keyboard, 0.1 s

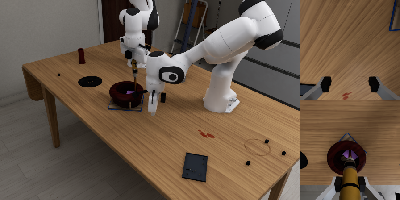R -64 627 1367, 3 100 2, 66 0 -75, 30. L 41 746 1119, 0 100 0, 14 0 99, 71. Camera 859, 1 53 85, 100 -3 0

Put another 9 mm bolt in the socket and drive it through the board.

R> r1 x30
